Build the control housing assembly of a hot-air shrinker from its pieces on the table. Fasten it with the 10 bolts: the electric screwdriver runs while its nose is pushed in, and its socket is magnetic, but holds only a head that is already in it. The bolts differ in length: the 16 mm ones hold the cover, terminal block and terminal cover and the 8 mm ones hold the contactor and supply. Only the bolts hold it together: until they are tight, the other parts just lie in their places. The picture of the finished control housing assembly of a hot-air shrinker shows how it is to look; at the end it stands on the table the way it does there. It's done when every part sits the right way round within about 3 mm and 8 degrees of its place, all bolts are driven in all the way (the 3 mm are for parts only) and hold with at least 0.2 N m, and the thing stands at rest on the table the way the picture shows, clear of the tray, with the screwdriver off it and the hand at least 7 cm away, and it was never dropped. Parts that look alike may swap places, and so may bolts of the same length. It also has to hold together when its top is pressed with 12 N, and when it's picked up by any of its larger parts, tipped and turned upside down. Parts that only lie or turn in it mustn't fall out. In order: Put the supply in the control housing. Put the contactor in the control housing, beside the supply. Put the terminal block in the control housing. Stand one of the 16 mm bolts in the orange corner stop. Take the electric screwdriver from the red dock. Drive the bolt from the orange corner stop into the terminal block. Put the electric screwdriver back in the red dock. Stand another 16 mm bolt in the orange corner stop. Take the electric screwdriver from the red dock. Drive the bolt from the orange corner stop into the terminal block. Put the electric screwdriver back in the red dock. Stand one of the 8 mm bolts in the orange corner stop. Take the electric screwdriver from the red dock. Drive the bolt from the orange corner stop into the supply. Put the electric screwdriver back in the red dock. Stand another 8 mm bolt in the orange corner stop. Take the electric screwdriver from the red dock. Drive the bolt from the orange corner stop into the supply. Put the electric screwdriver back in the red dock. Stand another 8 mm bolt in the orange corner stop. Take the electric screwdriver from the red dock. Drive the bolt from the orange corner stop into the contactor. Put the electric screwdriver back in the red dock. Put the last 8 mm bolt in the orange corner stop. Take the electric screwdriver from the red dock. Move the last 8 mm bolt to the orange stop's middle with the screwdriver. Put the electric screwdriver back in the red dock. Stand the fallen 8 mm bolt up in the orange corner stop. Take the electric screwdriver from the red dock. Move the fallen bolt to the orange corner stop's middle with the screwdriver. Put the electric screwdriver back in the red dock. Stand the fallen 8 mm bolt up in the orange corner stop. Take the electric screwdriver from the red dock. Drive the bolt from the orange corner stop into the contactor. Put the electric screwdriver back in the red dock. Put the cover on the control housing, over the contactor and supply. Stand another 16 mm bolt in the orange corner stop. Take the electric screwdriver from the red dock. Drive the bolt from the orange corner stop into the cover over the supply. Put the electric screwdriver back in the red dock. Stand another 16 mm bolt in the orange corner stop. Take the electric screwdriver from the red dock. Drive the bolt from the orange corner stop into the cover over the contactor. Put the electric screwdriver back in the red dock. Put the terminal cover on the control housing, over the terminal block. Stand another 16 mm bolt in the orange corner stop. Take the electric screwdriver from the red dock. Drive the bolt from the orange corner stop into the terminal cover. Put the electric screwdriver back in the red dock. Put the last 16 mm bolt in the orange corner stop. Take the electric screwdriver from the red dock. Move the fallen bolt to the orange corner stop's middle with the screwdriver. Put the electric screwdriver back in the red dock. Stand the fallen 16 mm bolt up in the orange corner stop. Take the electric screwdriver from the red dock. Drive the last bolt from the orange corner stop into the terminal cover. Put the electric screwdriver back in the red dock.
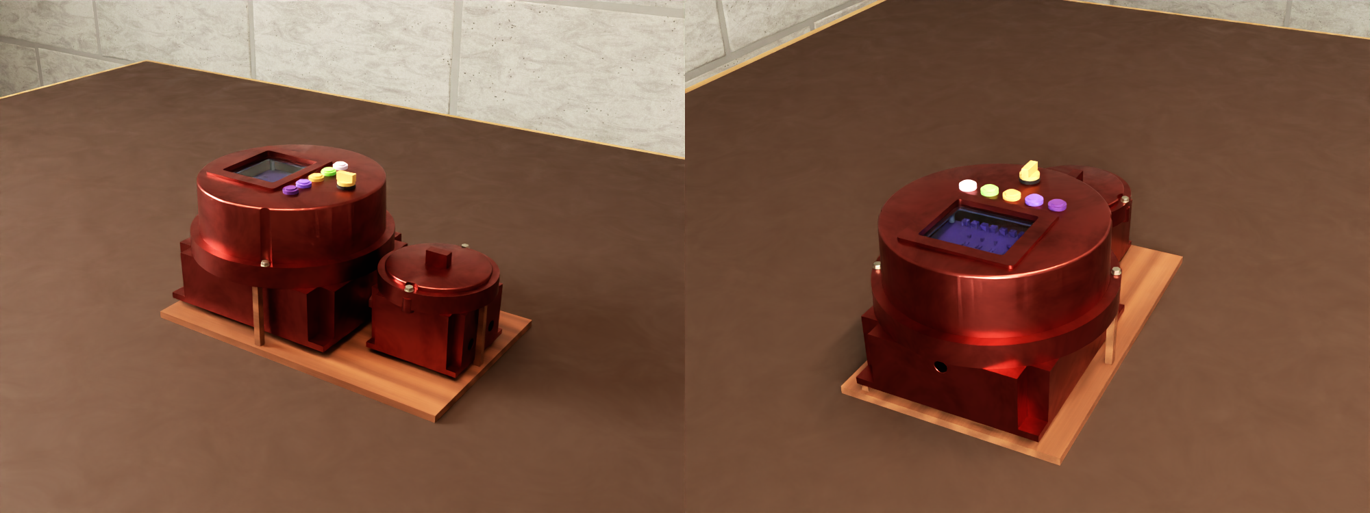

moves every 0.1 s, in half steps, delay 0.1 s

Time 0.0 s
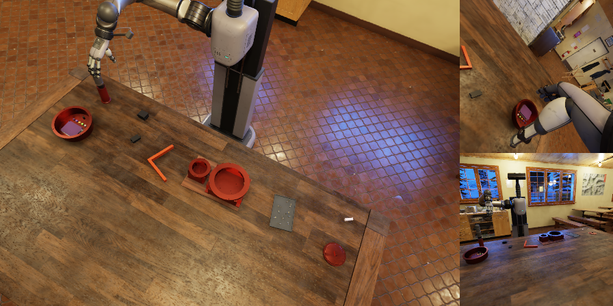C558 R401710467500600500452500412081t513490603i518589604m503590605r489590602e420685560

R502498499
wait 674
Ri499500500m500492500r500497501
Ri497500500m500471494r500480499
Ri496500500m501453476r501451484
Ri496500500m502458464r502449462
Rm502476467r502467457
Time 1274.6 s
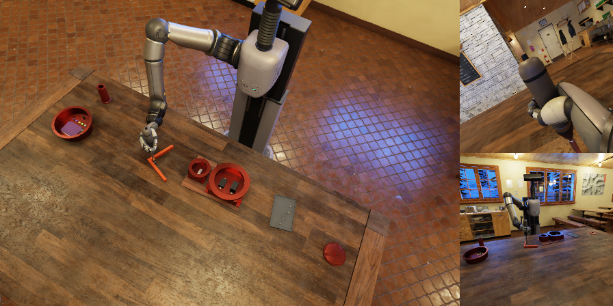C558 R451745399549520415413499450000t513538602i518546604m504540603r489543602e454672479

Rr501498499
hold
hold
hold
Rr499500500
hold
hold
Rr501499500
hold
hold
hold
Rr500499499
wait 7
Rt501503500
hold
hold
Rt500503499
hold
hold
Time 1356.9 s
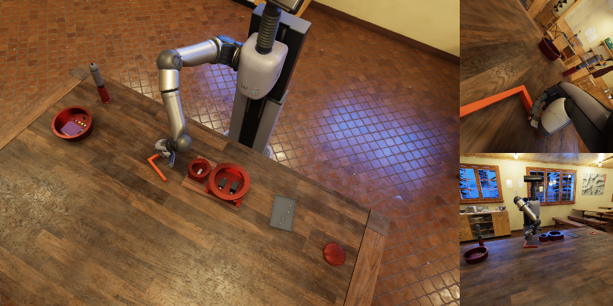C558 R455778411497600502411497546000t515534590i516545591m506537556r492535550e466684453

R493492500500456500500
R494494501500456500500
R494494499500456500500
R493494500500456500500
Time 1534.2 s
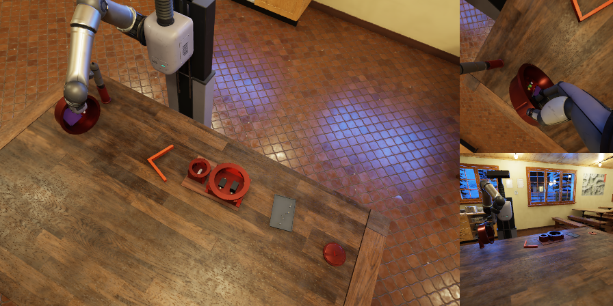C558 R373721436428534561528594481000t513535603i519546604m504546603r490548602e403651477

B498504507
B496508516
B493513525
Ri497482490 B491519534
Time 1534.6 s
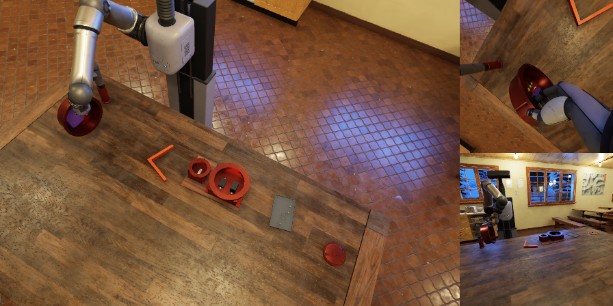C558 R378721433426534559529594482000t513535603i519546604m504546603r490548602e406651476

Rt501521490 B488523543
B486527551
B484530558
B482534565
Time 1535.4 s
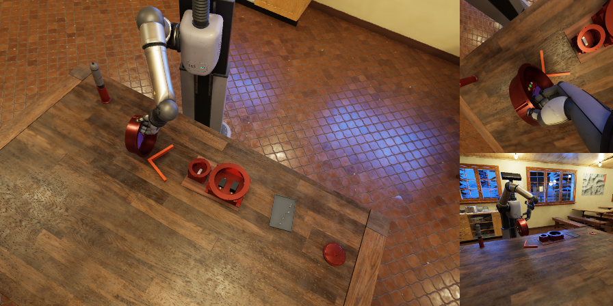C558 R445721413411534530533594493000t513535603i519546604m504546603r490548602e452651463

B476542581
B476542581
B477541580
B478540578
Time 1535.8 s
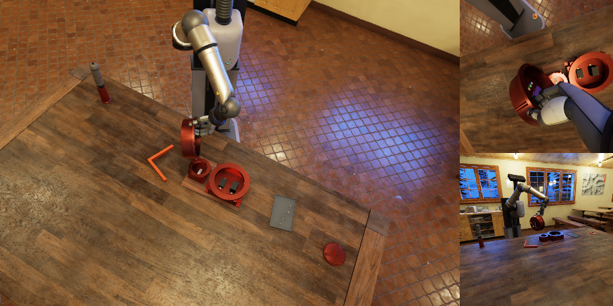C558 R492721413406534507534594501000t513535603i519546604m504546603r490548602e487651463

B478539574
B480536570
B482533564
B484530558
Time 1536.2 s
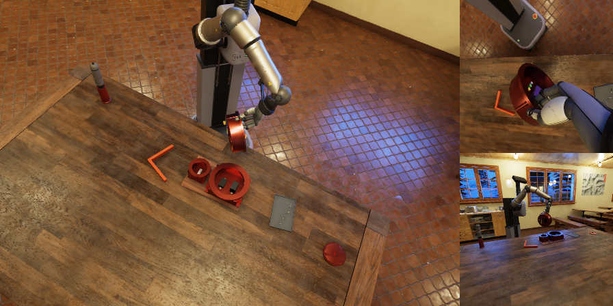C558 R534721423407533486533594508000t513535603i519546604m504546603r490548602e519651471

B486527551
B488523543
B491518535
Rt502521490i497482490 B493514526
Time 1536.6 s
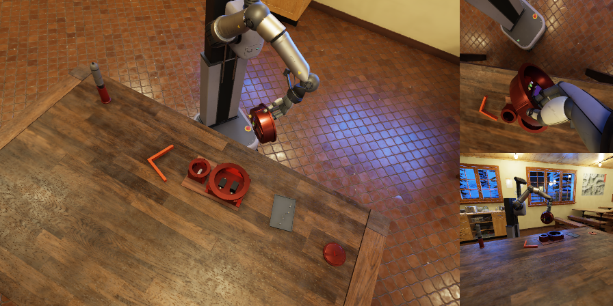C558 R561721435410533472531594513000t513535603i519546604m504546603r490548602e540651481

B496509516
B498504507
hold
hold
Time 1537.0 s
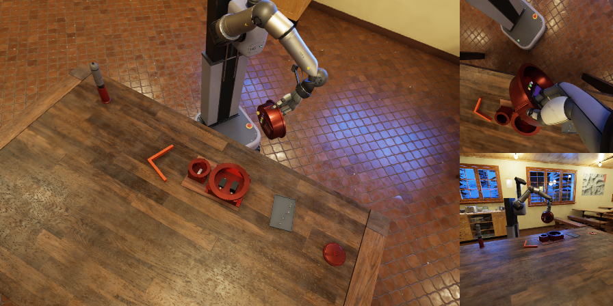C558 R568721439411534469530594514000t513535603i519546604m504546603r490548602e547651485

hold
hold
hold
hold
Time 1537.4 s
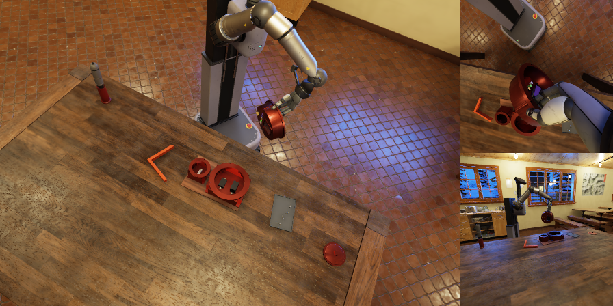C558 R567721439411534469531594514000t513535603i519546604m504546603r490548602e546651485

hold
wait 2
Ri498481490
hold
hold
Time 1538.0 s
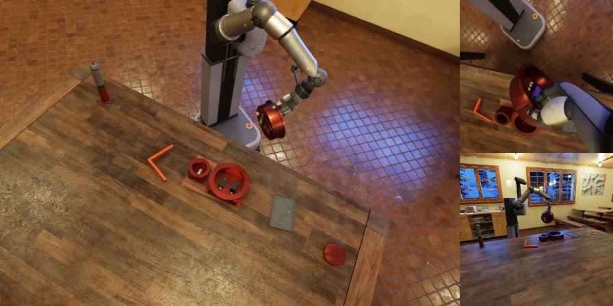C558 R567721439411534469531594514000t513535603i517546604m504546603r490548602e546651485

Ri500481490r500495498
hold
hold
R498496501
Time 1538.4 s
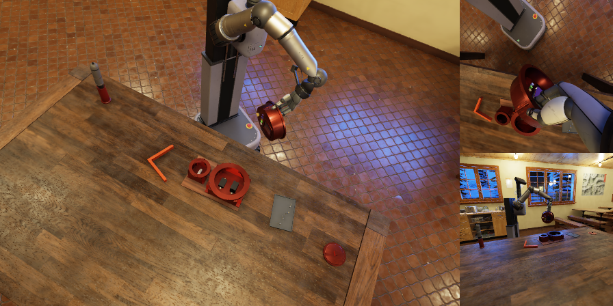C558 R567721439411534469531594514000t513535603i516546604m504546603r490547602e546651485

R492496491498496501500
R482494476498492501500
R468494456497486502500
R456492440498482504500
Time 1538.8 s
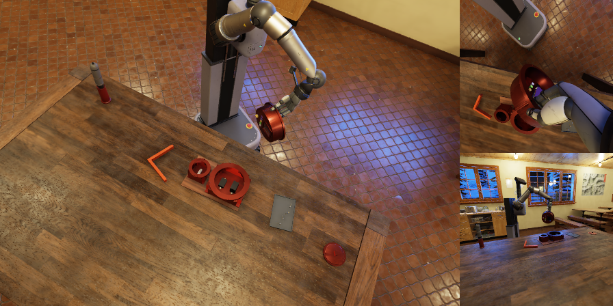C558 R565721436412533466530594515000t513535603i517546604m504546603r490547602e546651485

R447494429498478504500
R444494424498476504500
R444496424496476505500
R442496425496476505500
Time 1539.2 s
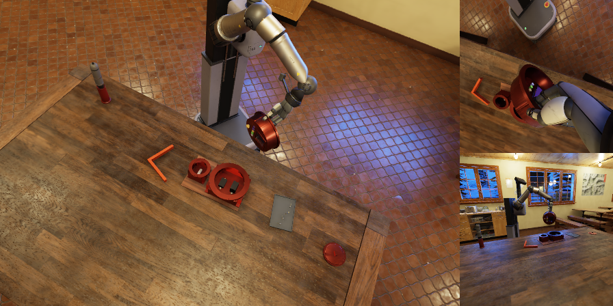C558 R556721422417531454526595518000t513535603i517546604m504546603r490547602e541651481

R443494427496476505500
R446494428495476503500
R447492427495476503500
R446492425496476505500e460510473
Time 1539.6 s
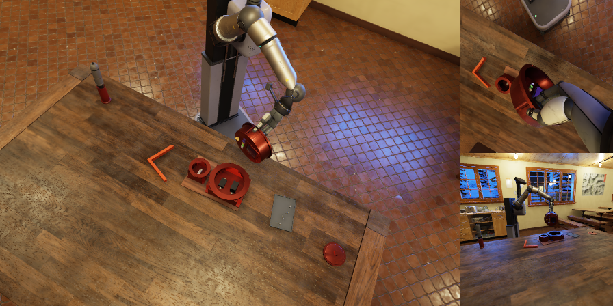C558 R545721408423528442520596519000t513535603i517546604m504546603r490547602e535652477

R445492426496476505500
R445492426498476504500
R445492426498474504500
R443492427496474505500t501520490
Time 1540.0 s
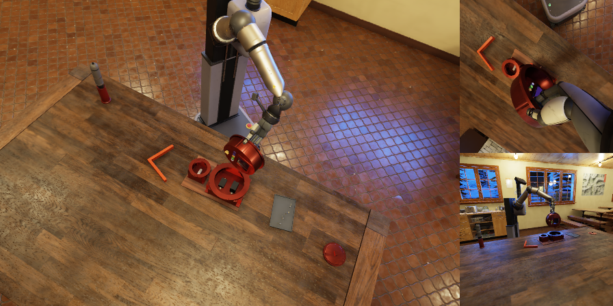C558 R535720394432526431515597521000t513535603i517546604m504546603r490547602e527654473

R442494425495476503500
R444494424495476503500
R444492424496476505500
R442492425496476505500
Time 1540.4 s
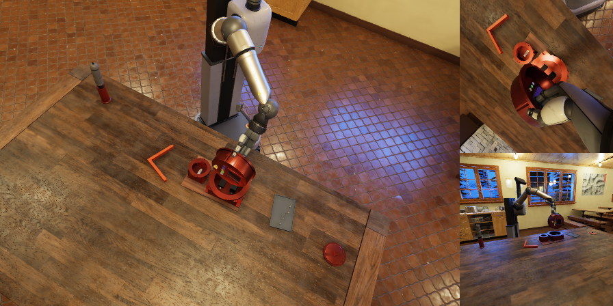C558 R525720379443523421510597521000t512536603i517546604m504546603r490547602e520657468

R440490426496476505500m500493496
R445492430495476503500
R453500440495480503500
R466508453497484502500
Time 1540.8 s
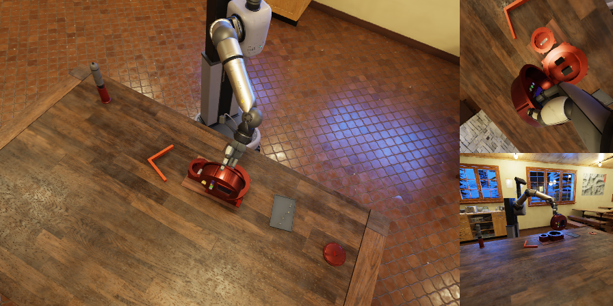C558 R514719365455520413504598521000t512536603i517546604m503546603r490547602e513663464

R481518474m501492496
R494522490
hold
R502504503
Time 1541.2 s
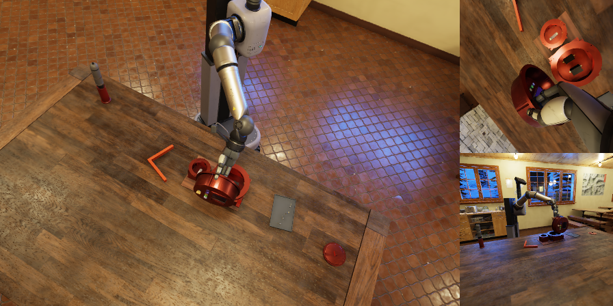C558 R511724360459520411502598521000t512536603i517546604m503546603r490547602e511668461

hold
hold
hold
hold
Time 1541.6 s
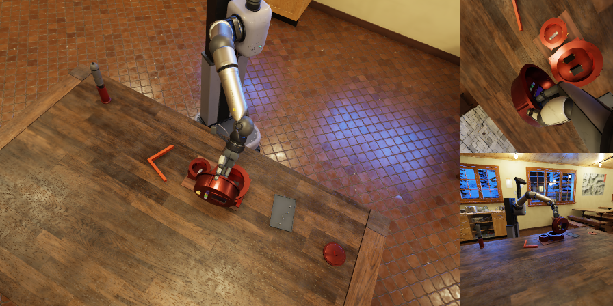C558 R511724360459520411502598520000t512536603i517546604m503546603r490547602e511669460

Rr500496499
hold
hold
hold
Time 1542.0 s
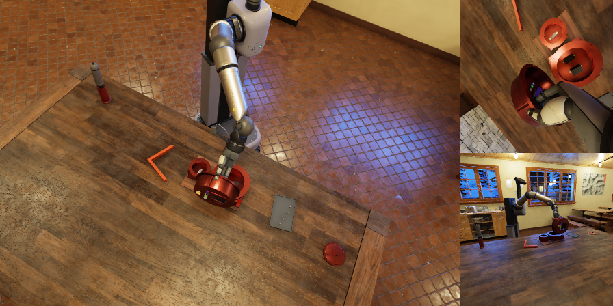C558 R511724360459520411502598521000t512536603i517546604m503546603r489547602e511669460

hold
Rm501493496r501495498
hold
hold
Ri500480489
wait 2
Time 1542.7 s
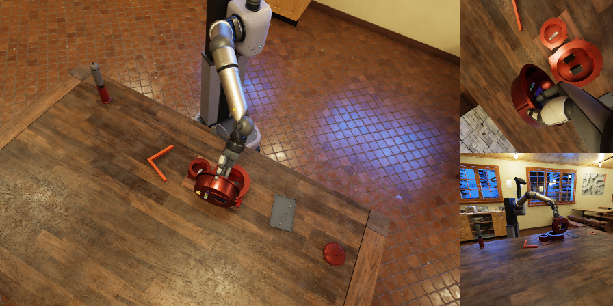C558 R511724360459520411502598521000t512536603i517546604m504546603r489547602e511669460

Rm500494497
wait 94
Rr500495497
hold
hold
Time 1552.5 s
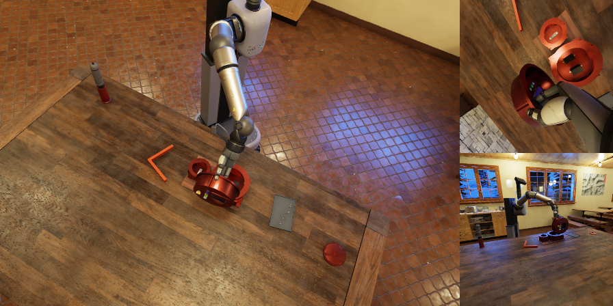C558 R511724360459520411502598521000t512535603i517546604m504546603r489547602e511669460

Rr501496498
Rr501497499
Rt501520490
Rr500496498
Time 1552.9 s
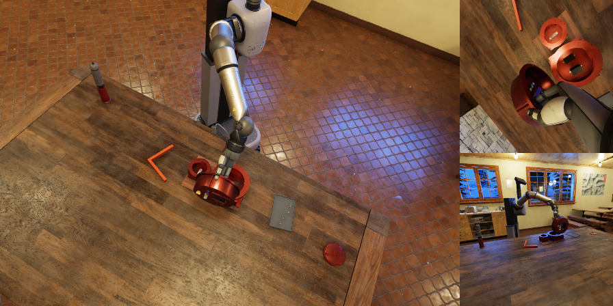C558 R511724360459520411502598520000t512536603i517546604m504546603r489547602e511669460

hold
hold
R507498507498498501500
R512504511496498500500r501497499
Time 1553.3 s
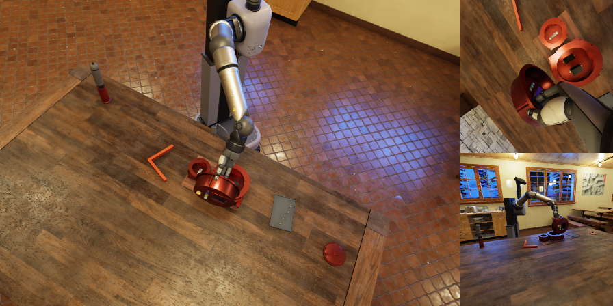C558 R511724360459520411502598520000t512536603i517546604m504546603r488547601e511669460

R517510513e503498501
R520514513494498499500
R522516512496498500500r501496498
R523516514494496501500
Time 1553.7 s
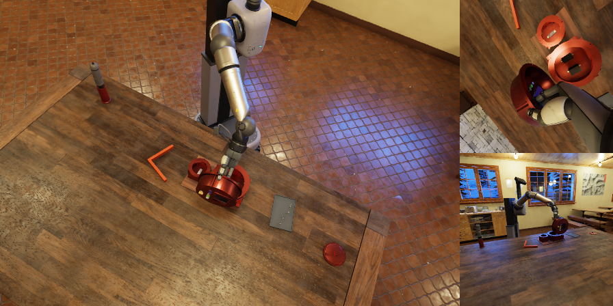C558 R514727361460518410502598518000t512536603i517546604m504546603r489548602e512668461

R522514512
R519512512496498500500
R514506508
hold
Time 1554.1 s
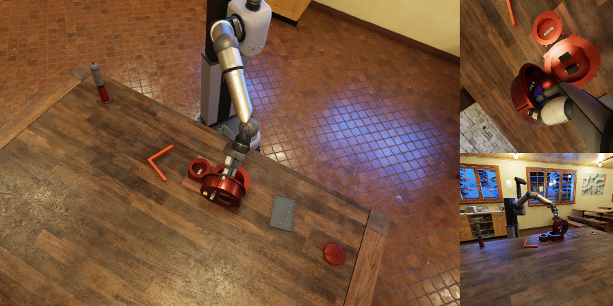C558 R517731363462515409501599516000t512536603i517546604m504546603r489548601e515668461

R500496504497500499500
hold
hold
hold
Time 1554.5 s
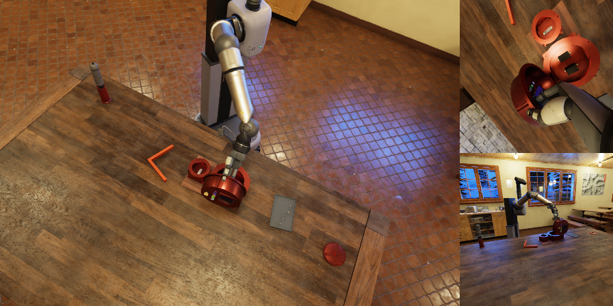C558 R518731363462515409501599515000t512536603i517546604m504546603r489547601e516668461

R502494503
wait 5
Rr500497499
hold
hold
hold
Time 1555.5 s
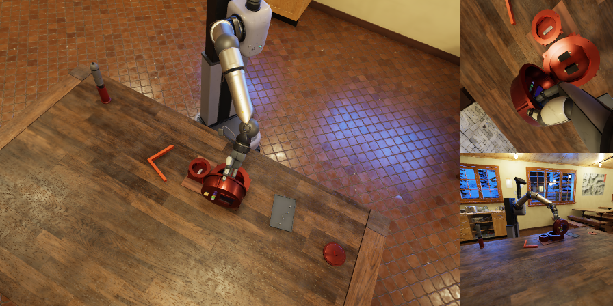C558 R518731363462515409501599515000t512536603i517546604m504546603r489548601e516668461

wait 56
R501496502
R502498499
R502498496
R502498496
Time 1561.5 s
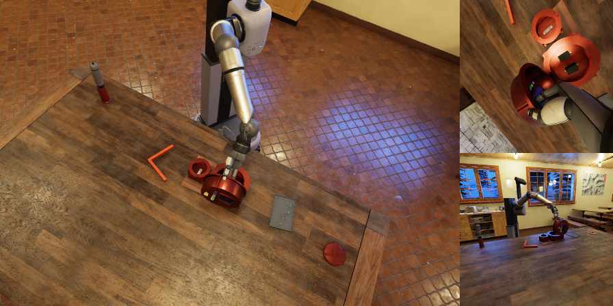C558 R518731362462515409501599515000t512536603i517546604m504546603r489548601e516669460

hold
hold
hold
hold
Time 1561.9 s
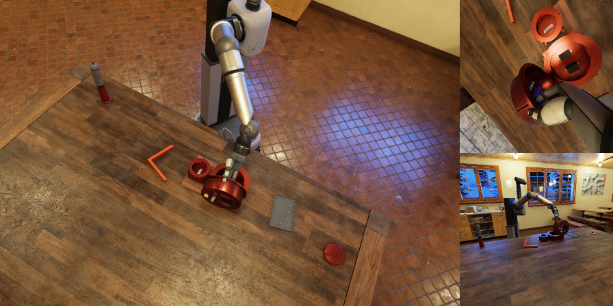C558 R518732361462515409501599515000t512536603i517546604m504546603r489548601e516670460

R502494503
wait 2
R500496504
R500498504
R500500504
R502502503
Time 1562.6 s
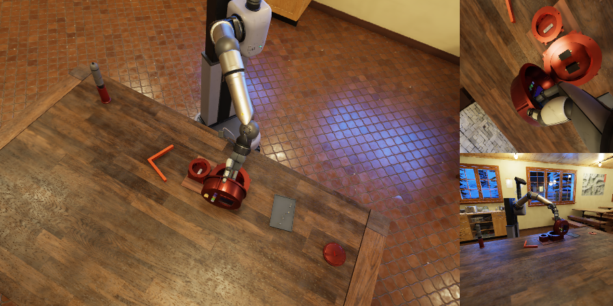C558 R518732361462515409501599515000t512536603i517546604m504546603r489548601e516670460

R502502503
R502502503
R500504504
R500508504
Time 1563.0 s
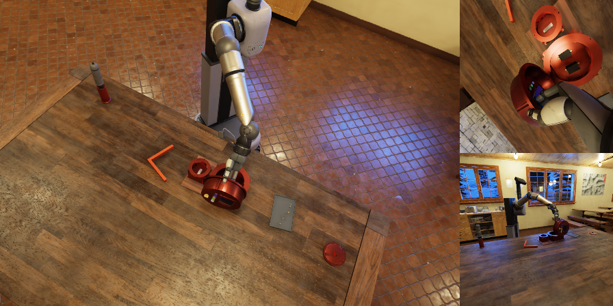C558 R518733361462515409501599515000t512535603i517545604m504546603r489547601e516671460

R501496502t502522490i499482490r500498499
Rt502523489m500496498
Ri499483491
R500496504i498484491
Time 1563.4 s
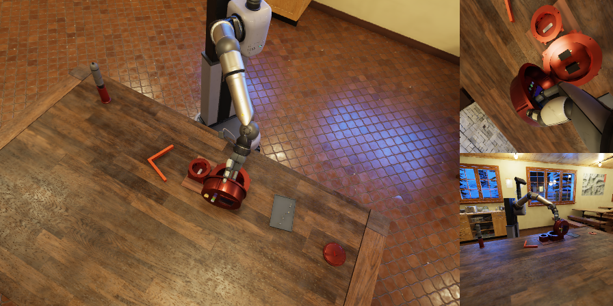C558 R518733361462515409501599515000t512534603i518545604m504545603r489547601e517671459

hold
hold
hold
Rt501522489
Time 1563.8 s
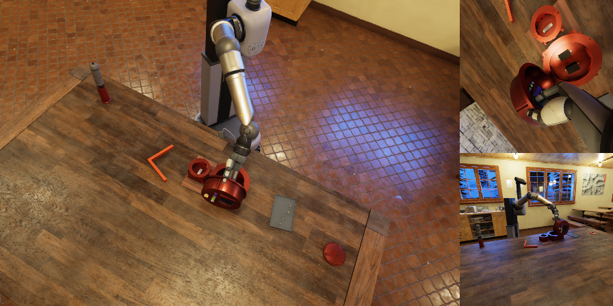C558 R518733361462515409502599515000t512534603i518545604m503545603r489547601e517671460

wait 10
Rm501495497
hold
hold
Rm500496498
Rt502522489
hold
hold
hold
hold
Ri498483491
hold
hold
Ri499482490
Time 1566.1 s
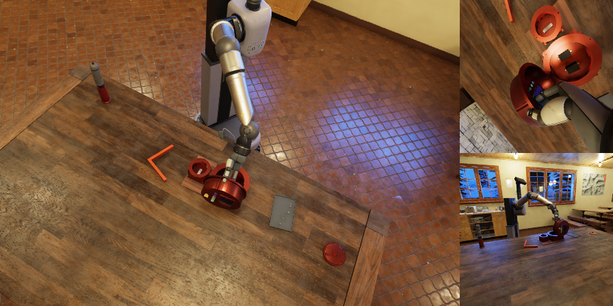C558 R518733361462515409502599515000t513535603i517545604m505545603r489547601e517671460

R501496502
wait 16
Rt501522489
hold
hold
hold
hold
hold
Rr501497499
hold
hold
hold
hold
Rt502522489
hold
hold
hold
hold
hold
hold
hold
hold
hold
hold
hold
R503498508496500500500
R502500515490500499500
R505504527481502500500
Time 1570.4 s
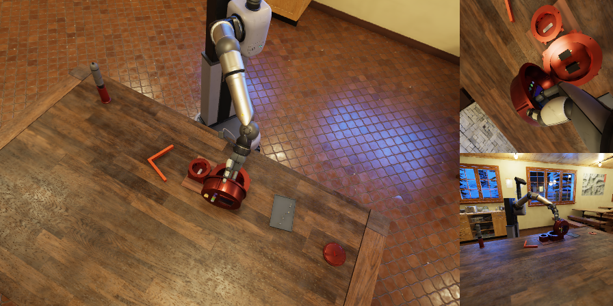C558 R518733361462514409502599515000t512535603i517545604m505545603r489547601e517670460

R508506540473502502500
R513508548468500508500
R513512551464500510500i499483491
R513514551465500512500
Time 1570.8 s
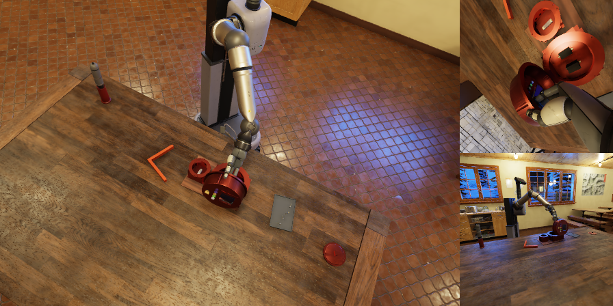C558 R520733367461500408500600500000t512534603i517545604m505545603r489547601e526665464

R513516551464500510500
R516518549464500510500
R517522546462500512500
R519524545462500512500
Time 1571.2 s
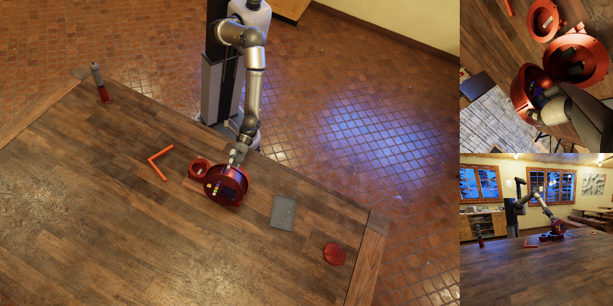C558 R522735376462478410492597479000t512534603i517545604m505545603r489547601e539666468

R517528546461500513500t502523488m499496498
R516530544462500512500
R515532543465500512500e535562492
R515532543475500509500t502518492i499485493m500497499r500498500
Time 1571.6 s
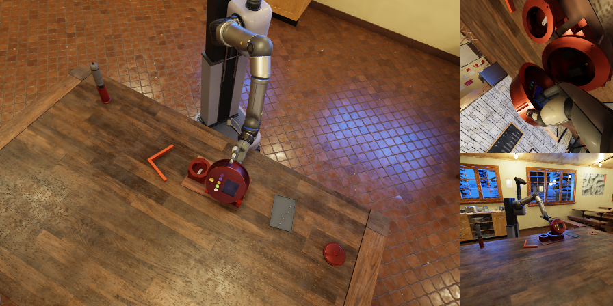C558 R525739384464455418485589458000t512534603i517545604m504545603r489547601e547674467

R516530544490500504500t501513495i500489495m500499500r500499500
R514532545509500499500t501508497i499493497
R513532544523500495500t499502499i498498499m500499499r500499499
R511530540531498493500t499500500i499500500m500500499r500500499
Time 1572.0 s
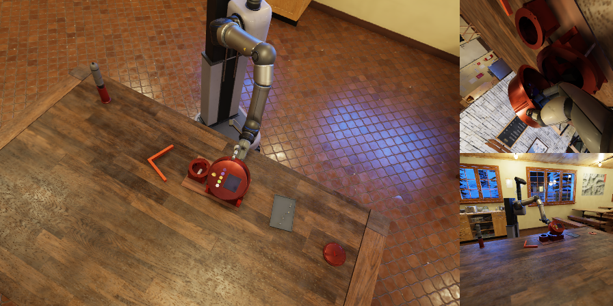C558 R528745392466448422482585451000t513534603i519546604m503546604r489548602e551680467

R509528534534496491500t499498500i500501499m500501499r500501499
R507526531536494490500t500499500i500499499m500500499r500500499
R506526529536492490500t500499500i499499499m500501500r500500499
R506528529535492488500t500494500i499503499m500505500r500504499
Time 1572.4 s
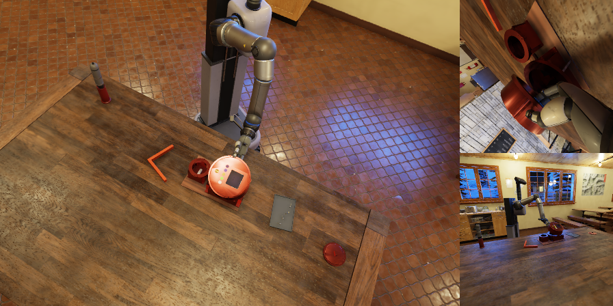C558 R530751397465466412488594469005t512531604i518550605m503548603r489551602e550675469

R506532529533494489500t501493500i500504500m500507501r501504499
R508536528527496490500t501492500i500505499m501508500r501504499e477488493
R507534526522498494500t501494501i500503500m501506501r501502499
R505528520514498496500t501495501i500502500m501505501r501499499
